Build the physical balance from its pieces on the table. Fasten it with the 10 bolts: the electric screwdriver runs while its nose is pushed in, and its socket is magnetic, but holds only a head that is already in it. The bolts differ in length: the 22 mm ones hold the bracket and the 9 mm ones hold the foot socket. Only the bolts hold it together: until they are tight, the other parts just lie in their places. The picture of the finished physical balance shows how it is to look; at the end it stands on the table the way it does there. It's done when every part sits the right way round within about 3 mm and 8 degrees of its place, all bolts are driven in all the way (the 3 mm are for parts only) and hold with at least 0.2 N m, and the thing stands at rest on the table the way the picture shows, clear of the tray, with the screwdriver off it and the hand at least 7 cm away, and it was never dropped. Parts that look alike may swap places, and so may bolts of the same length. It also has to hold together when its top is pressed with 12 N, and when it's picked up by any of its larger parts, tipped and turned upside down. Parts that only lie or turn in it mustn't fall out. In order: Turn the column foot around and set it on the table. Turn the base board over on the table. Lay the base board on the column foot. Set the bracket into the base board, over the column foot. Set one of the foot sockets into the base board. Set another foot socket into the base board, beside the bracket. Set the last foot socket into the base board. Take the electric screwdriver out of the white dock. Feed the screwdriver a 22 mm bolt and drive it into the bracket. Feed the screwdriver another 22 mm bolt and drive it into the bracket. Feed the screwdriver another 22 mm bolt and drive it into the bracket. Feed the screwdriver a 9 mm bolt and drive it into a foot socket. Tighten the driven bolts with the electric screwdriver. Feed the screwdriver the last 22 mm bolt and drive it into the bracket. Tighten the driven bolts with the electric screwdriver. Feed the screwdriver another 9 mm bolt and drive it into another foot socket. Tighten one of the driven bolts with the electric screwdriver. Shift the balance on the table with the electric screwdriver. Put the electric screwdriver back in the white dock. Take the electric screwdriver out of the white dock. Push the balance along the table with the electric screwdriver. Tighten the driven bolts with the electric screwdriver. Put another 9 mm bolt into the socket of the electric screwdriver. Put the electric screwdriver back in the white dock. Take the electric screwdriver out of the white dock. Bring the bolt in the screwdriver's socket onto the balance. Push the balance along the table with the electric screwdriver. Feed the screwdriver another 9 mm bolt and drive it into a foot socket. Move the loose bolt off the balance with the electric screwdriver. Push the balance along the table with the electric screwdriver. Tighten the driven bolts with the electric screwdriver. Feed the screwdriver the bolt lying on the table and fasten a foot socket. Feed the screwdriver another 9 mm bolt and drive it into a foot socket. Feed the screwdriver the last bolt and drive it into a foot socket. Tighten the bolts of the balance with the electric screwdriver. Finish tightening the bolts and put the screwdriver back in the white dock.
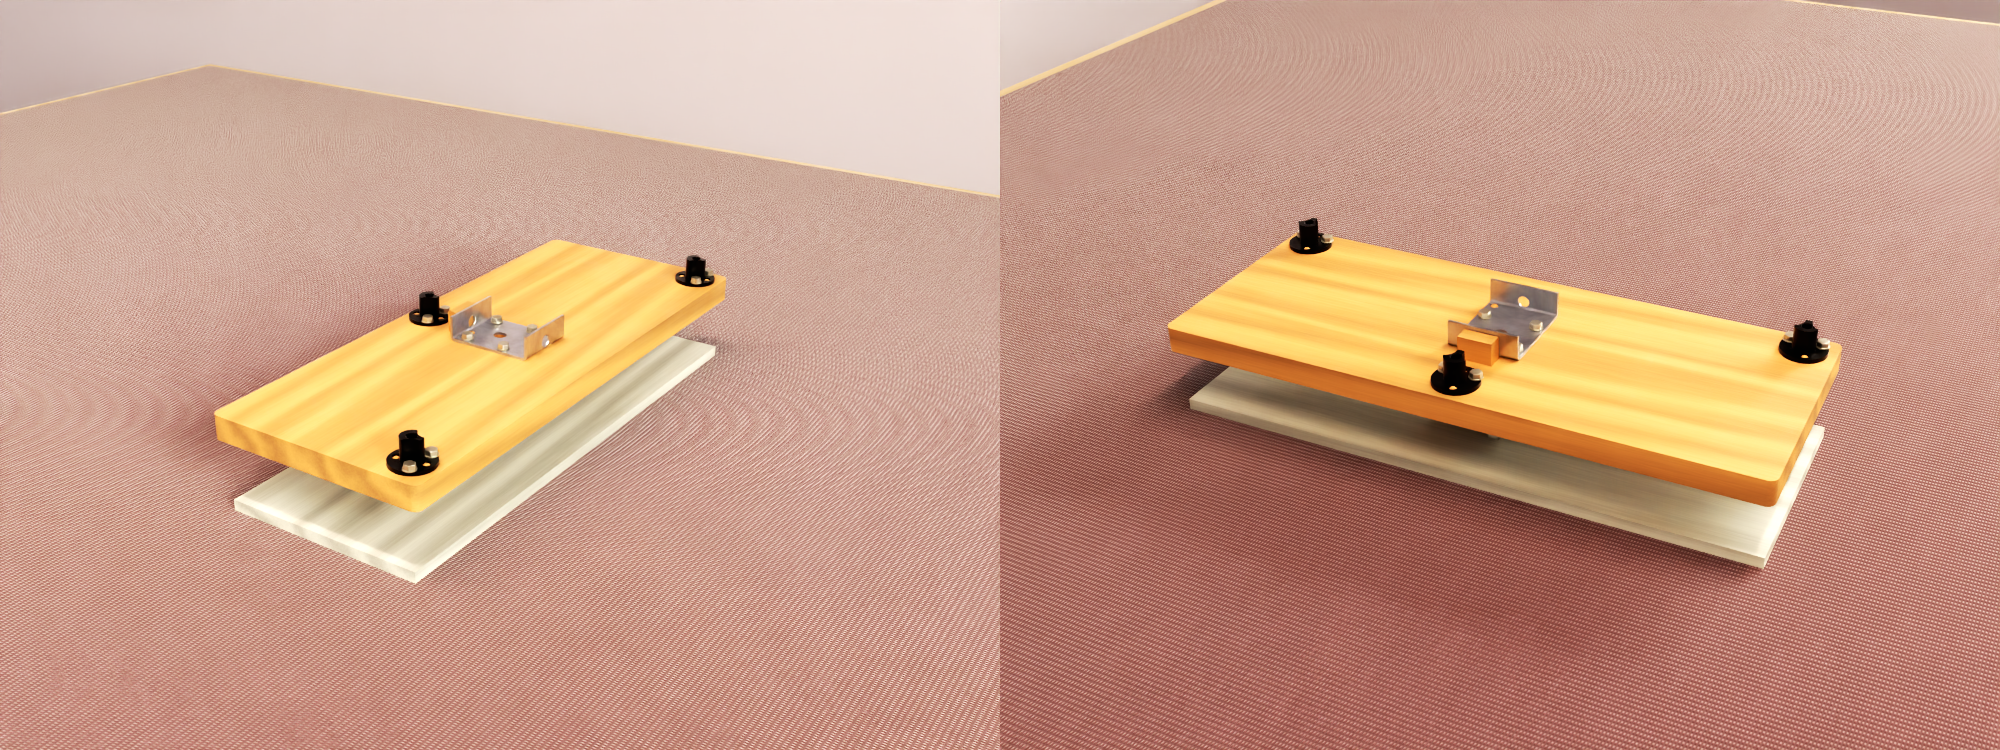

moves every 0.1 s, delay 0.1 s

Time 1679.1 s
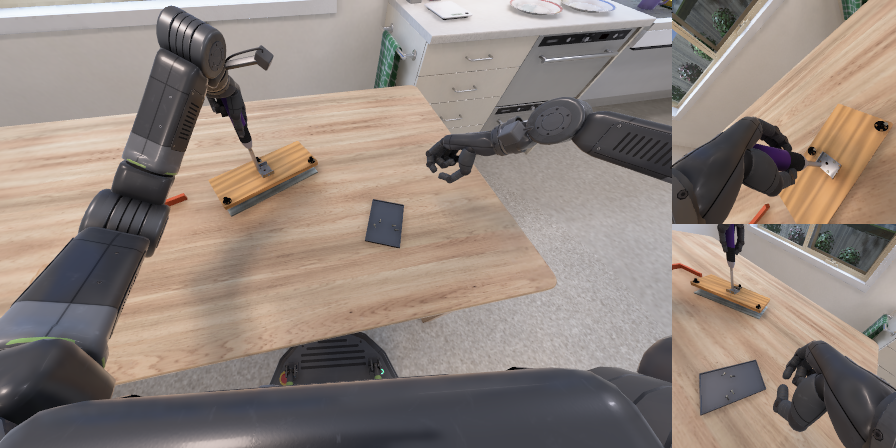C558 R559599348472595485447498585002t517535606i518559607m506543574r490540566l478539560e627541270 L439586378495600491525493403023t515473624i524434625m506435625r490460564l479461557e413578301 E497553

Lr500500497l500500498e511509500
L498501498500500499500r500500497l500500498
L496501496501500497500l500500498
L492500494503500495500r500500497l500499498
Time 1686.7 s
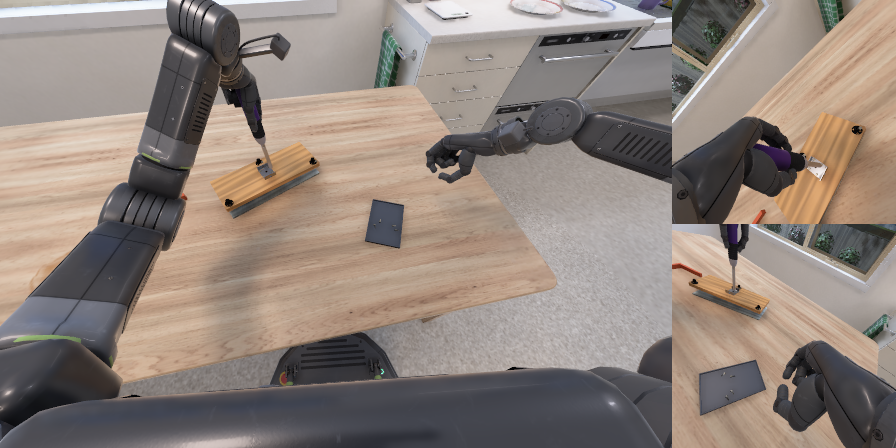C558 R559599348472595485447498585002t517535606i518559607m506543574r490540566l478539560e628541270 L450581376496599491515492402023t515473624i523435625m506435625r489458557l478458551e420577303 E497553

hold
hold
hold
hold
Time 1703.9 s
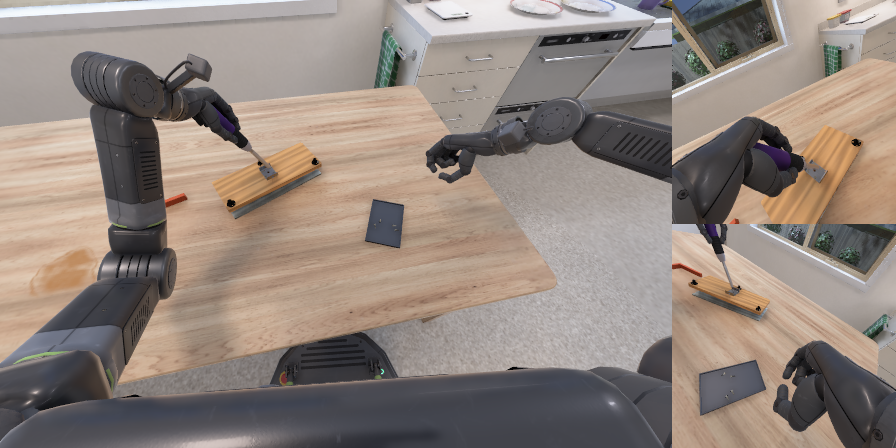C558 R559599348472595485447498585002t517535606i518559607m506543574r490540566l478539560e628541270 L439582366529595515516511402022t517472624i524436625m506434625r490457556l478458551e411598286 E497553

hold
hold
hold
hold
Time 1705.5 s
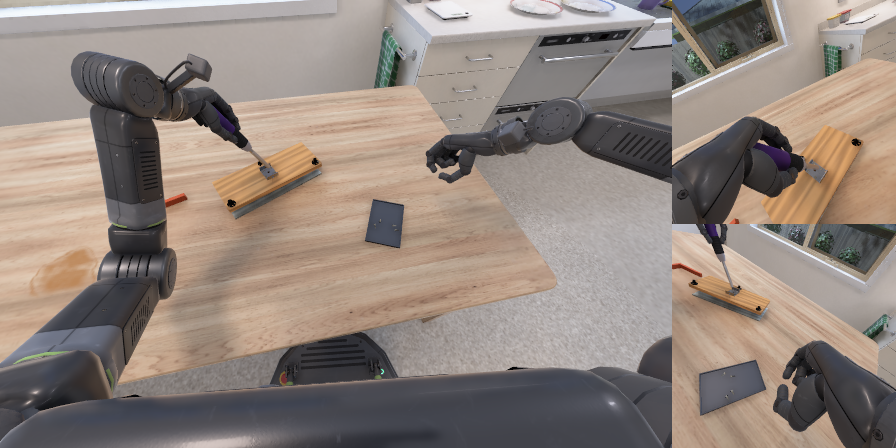C558 R559599348472595485447498585002t517535606i518559607m506543574r490540566l478539560e628541270 L439582366529595515516511402022t517472624i523436625m506434625r490457556l478458551e411598286 E497553

hold
hold
hold
hold
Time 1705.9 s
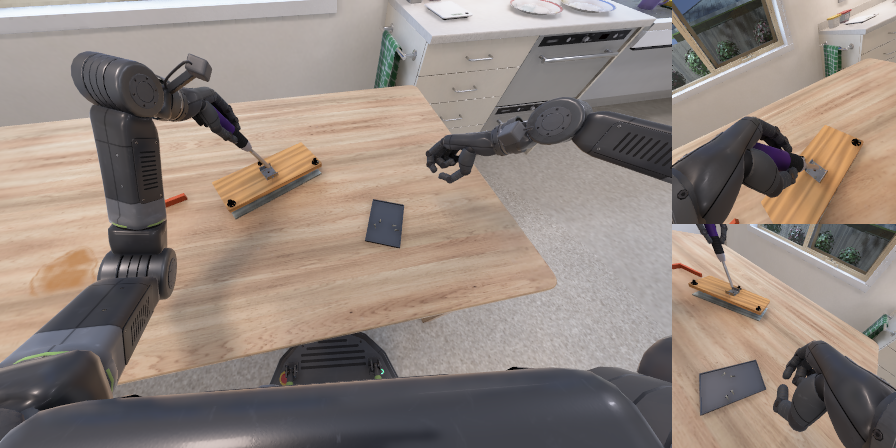C558 R559599348472595485447498585002t517535606i518559607m506543574r490540566l478539560e628541270 L439582366529595515516511402022t517472624i523436625m506434625r490457556l478458551e411598286 E497553

hold
hold
hold
hold
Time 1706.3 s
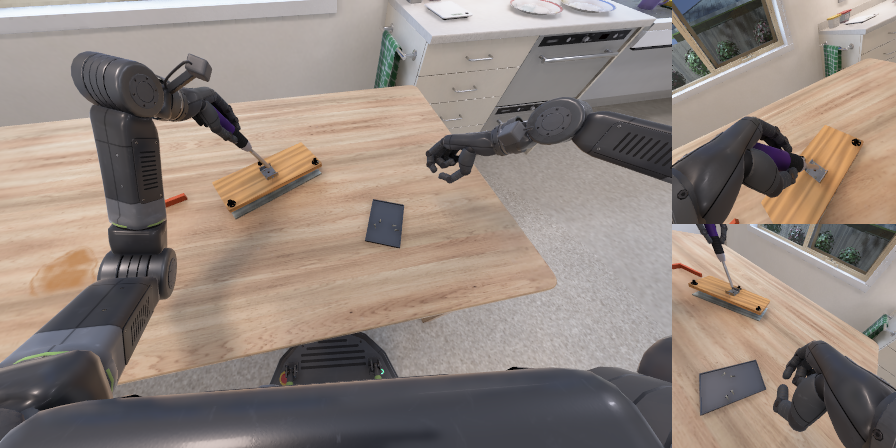C558 R559599348472595485447498585002t517535606i518559607m506543574r490540566l478539560e628541270 L439582366529595515516511402022t517472624i523436625m506434625r490457556l478458551e411598286 E497553

hold
hold
hold
hold
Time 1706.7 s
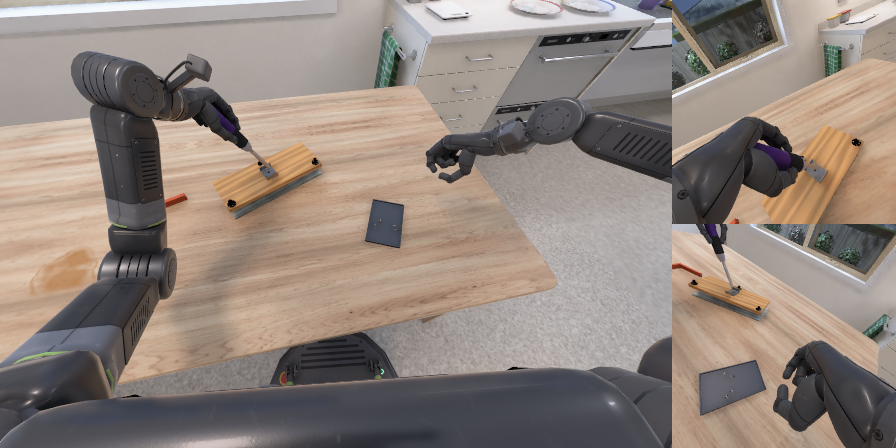C558 R559599348472595485447498585002t517535606i518559607m506543574r490540566l478539560e628541270 L439582366529595515516511402022t517472624i523436625m506434625r490457556l478458551e411598286 E497553

hold
hold
hold
hold
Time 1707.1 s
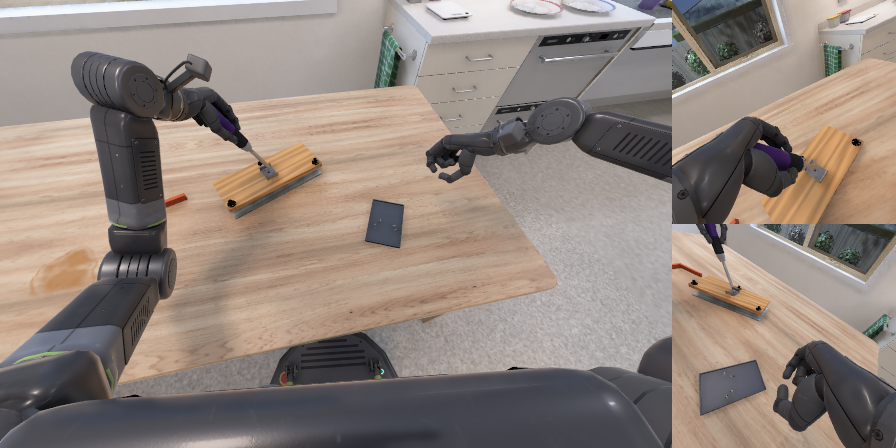C558 R559599348472595485447498585002t517535606i518559607m506543574r490540566l478539560e628541270 L439582366529595515516511402022t517472624i523436625m506434625r490457556l478458551e411598286 E497553

hold
hold
hold
hold
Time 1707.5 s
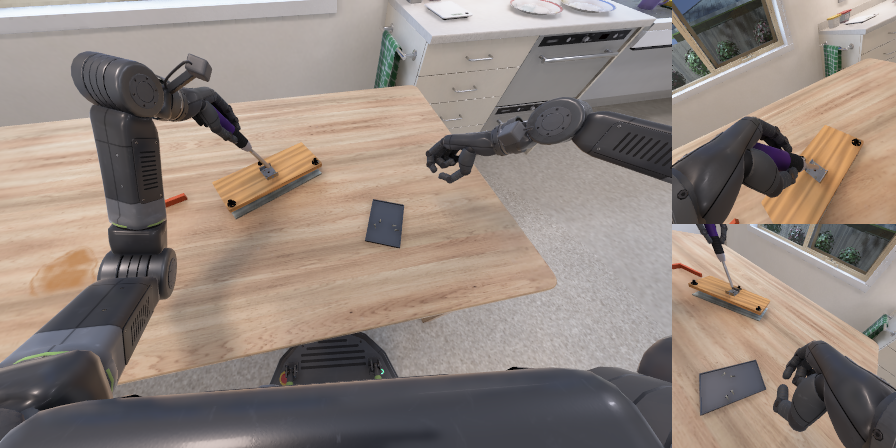C558 R559599348472595485447498585002t517535606i518559607m506543574r490540566l478539560e628541270 L439582366529595515516511402022t517472624i523436625m506434625r490457556l478458551e411598286 E497553

hold
L500498500t500478492
L502497501498500502500
L505496504496500506500
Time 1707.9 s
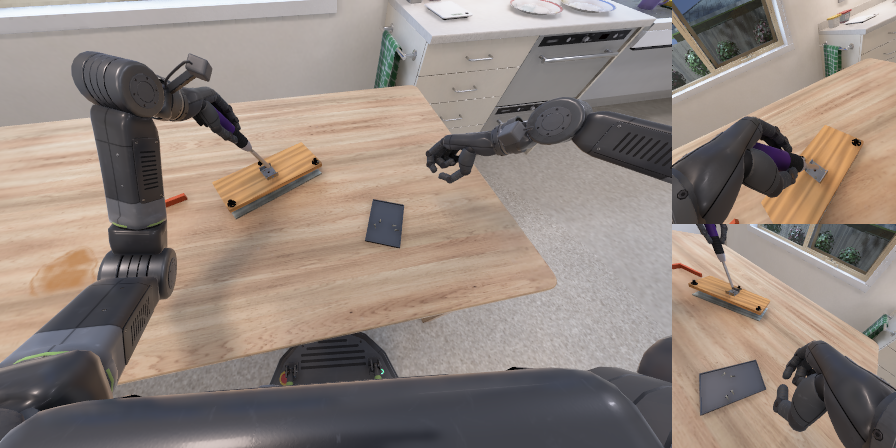C558 R559599348472595485447498585002t517535606i518559607m506543574r490540566l478539560e628541270 L439582366529595515516510402022t517472623i523436625m506434625r490457556l478458551e411598287 E497553

L510494507492499510500
L514494509490499514500
L517494511488499516500
L516496511489499516500
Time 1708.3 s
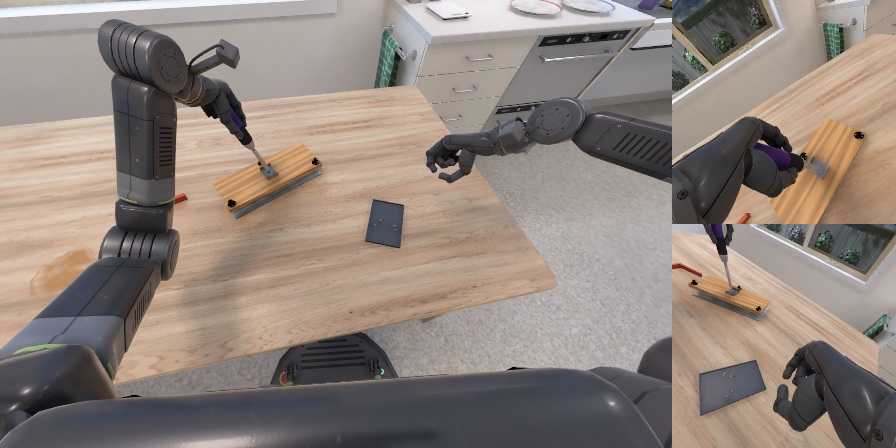C558 R559599348472595485447498585002t517535606i518559607m506543574r490540566l478539560e628541270 L444580370511599501516499401022t517472623i523436625m506434625r490457556l478458551e415588296 E497553

L513498509491499513500
L508501505494499510500
L504502502
L501502500499500502500
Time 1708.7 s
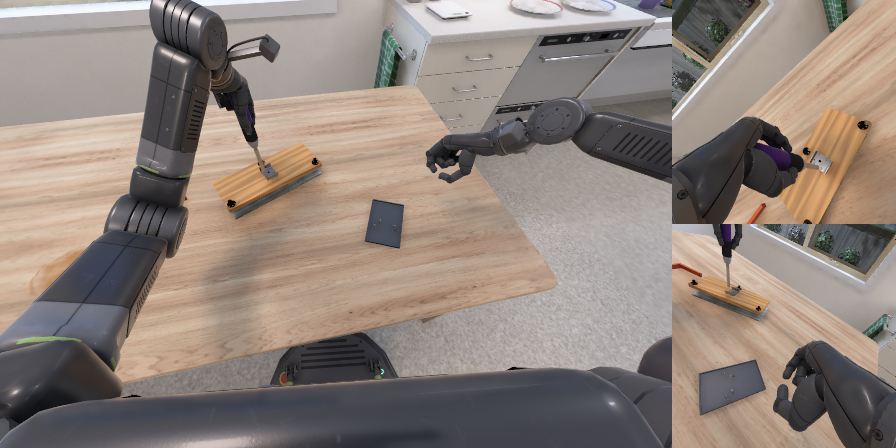C558 R559599348472595485447498585002t517535606i518559607m506543574r490540566l478539560e627541270 L447581372496600492518492402022t517472623i524436625m506434625r490457556l478458551e420581301 E497553

hold
hold
hold
hold
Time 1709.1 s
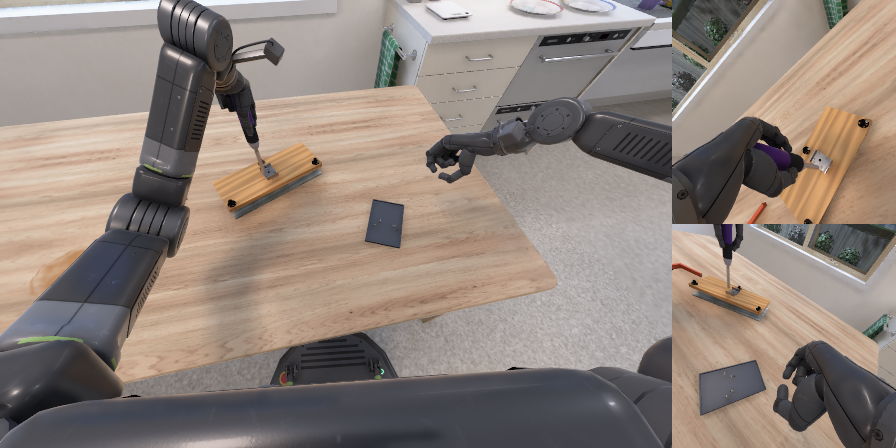C558 R559599348472595485447498585002t517535606i518559607m506543574r490540566l478539560e628541270 L447582372496599491518492402022t517472623i524436625m506434625r490457556l478458551e420581301 E497553

hold
hold
hold
hold
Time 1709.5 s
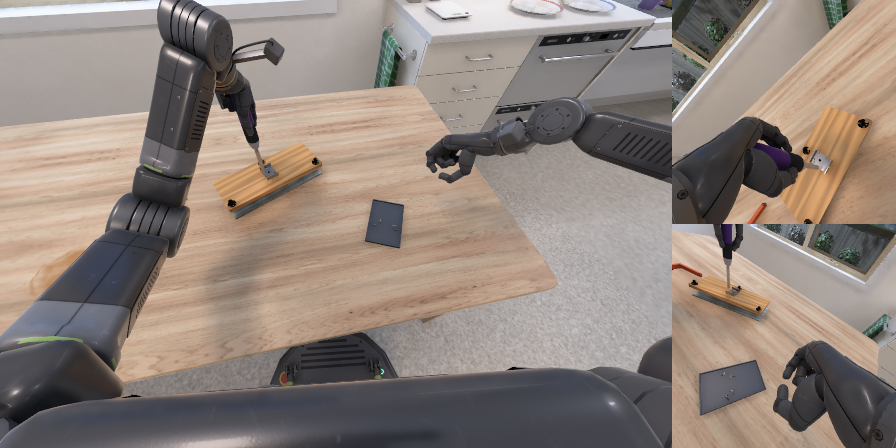C558 R559599348472595485447498585002t517535606i518559607m506543574r490540566l478539560e628541270 L447582372496600491517492402022t517472623i524436625m506434625r490457556l478458551e420581301 E497553

hold
hold
hold
hold
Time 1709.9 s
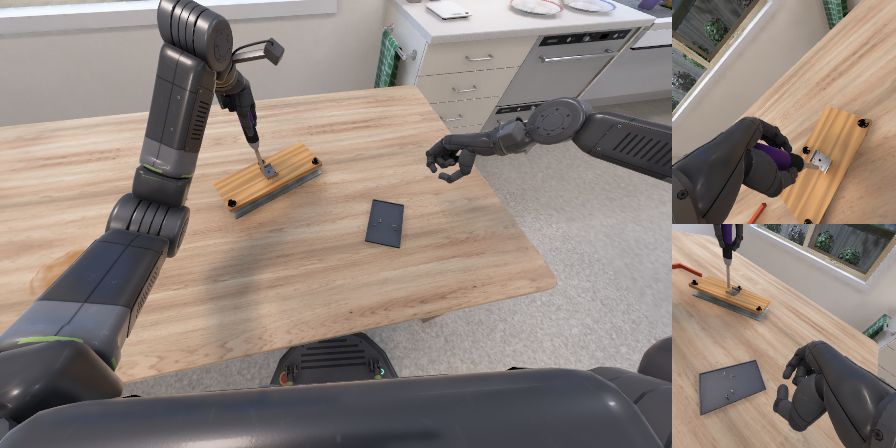C558 R559599348472595485447498585002t517535606i518559607m506543574r490540566l478539560e628541270 L447582372496600491517492402022t517472623i524436625m506434625r490457556l478458551e420581301 E497553

hold
hold
hold
hold
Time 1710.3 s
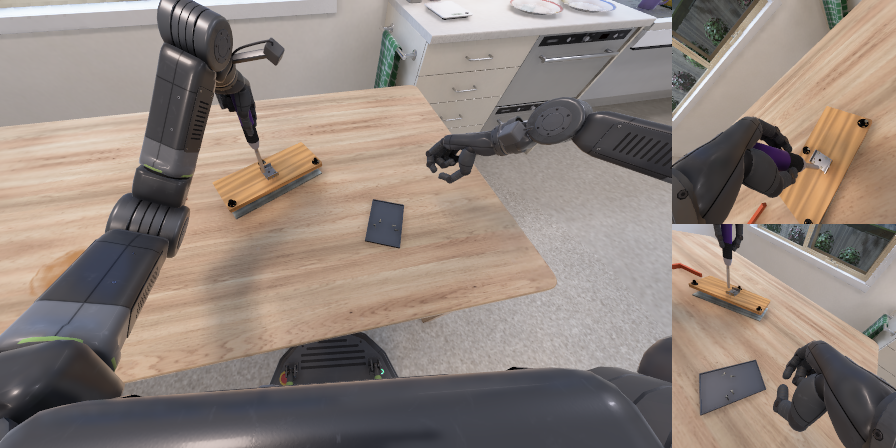C558 R559599348472595485447498585002t517535606i518559607m506543574r490540566l478539560e628541270 L447582372496600491517492402022t517472623i524436625m506434625r490457556l478458551e420581301 E497553

hold
hold
hold
hold
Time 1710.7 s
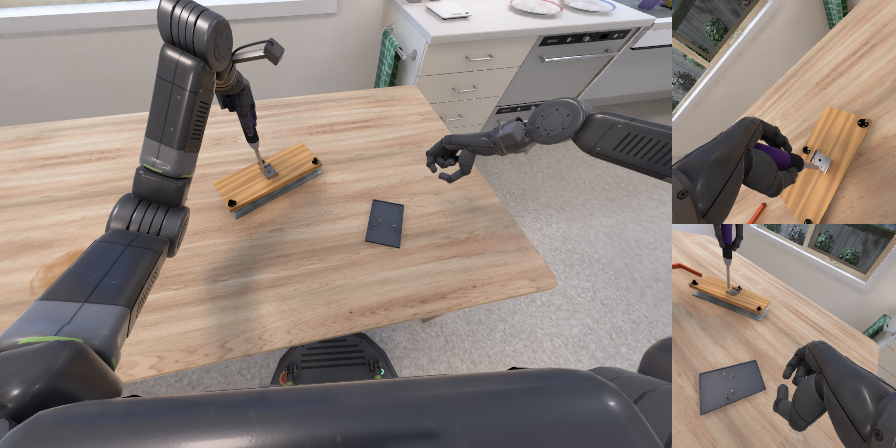C558 R559599348472595485447498585002t517535606i518559607m506543574r490540566l478539560e628541270 L447582372496600491517492402022t517472623i524436625m506434625r490457556l478458551e420581301 E497553

hold
hold
hold
hold
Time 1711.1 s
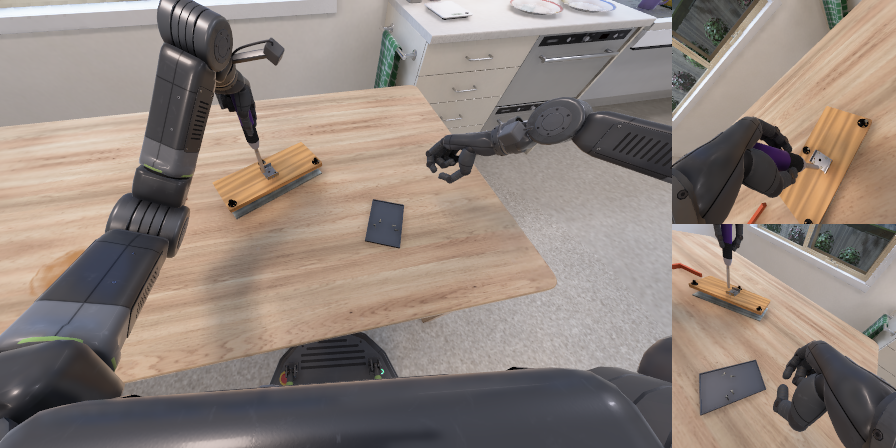C558 R559599348472595485447498585002t517535606i518559607m506543574r490540566l478539560e628541270 L447582372496600491517492402022t517472623i524436625m506434625r490457556l478458551e420581301 E497553

hold
hold
hold
hold
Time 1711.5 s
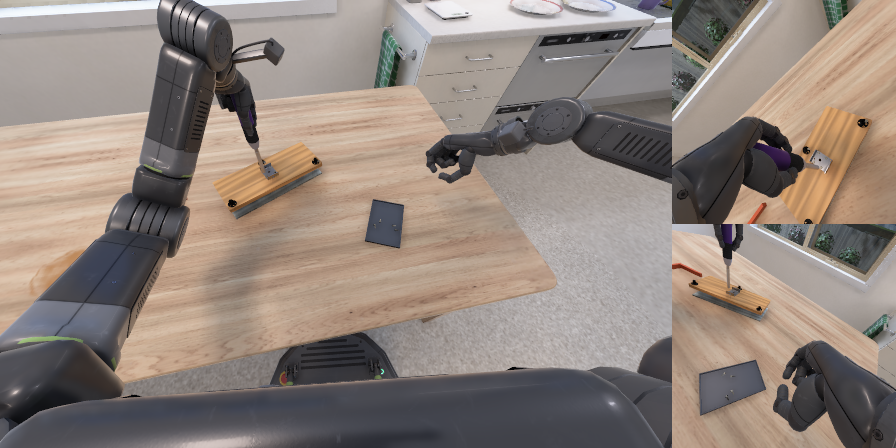C558 R559599348472595485447498585002t517535606i518559607m506543574r490540566l478539560e628541270 L447582372496600491517492402022t517472623i524436625m506434625r490457556l478458551e420581301 E497553

hold
hold
hold
hold
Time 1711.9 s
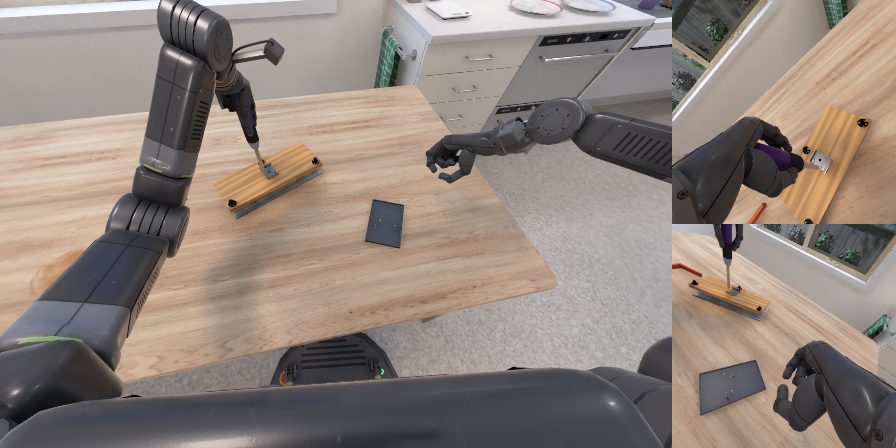C558 R559599348472595485447498585002t517535606i518559607m506543574r490540566l478539560e628541270 L447582372496600491517492402022t517472623i524436625m506434625r490457556l478458551e420581301 E497553

hold
hold
hold
L500498499
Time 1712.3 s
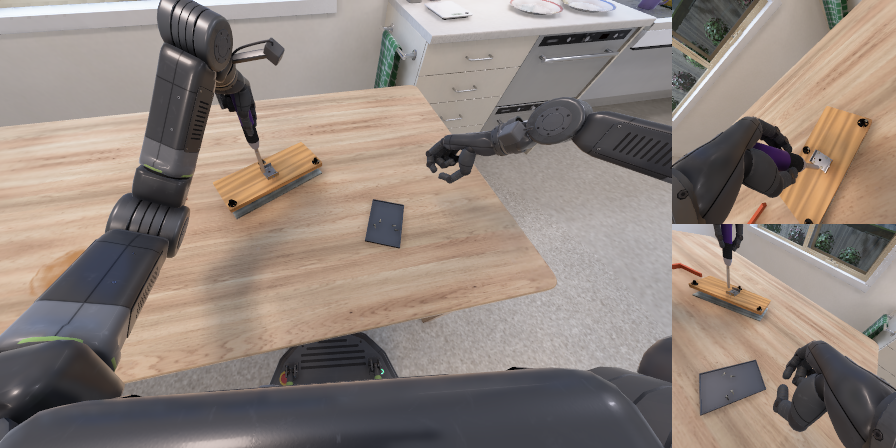C558 R559599348472595485447498585002t517535606i518559607m506543574r490540566l478539560e628541270 L447582372496600491517492402022t517472623i524436625m506434625r490457556l478458551e420581301 E497553

L501500499
L502503500
L501506500
L500507499
